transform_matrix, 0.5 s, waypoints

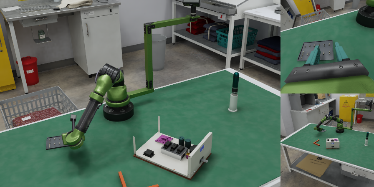R 142 -301 52, -88 16 -45, 17 99 2, 50. Camera 1417 -569 905, -79 40 -46, 47 88 -4
matrix: -0.444 0.169 -0.880 0.142 0.054 0.985 0.162 -0.301 0.894 0.024 -0.447 0.052; gripper: 0.050

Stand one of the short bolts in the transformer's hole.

matrix: -0.411 0.233 -0.881 0.144 0.099 0.973 0.210 -0.300 0.906 -0.001 -0.423 0.034; gripper: 0.040
